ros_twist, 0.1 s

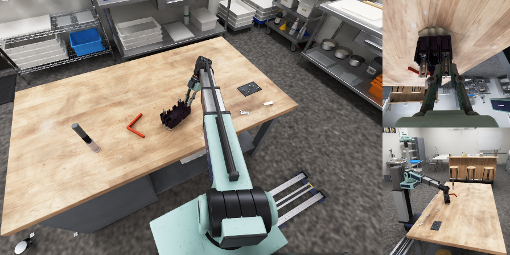R 693 -172 117, -22 51 -83, -93 -36 2, 17. Base. Camera 20 138 899, 52 -25 -82, -44 -90 0

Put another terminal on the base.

twist: {linear: {x: 0.001, y: 0.003, z: -0.001}, angular: {x: -0.01, y: -0.05, z: 0.00}}
gripper: {position: 0.031}
cmd_vel: {linear: {x: 0.000, y: 0.000}, angular: {z: 0.00}}
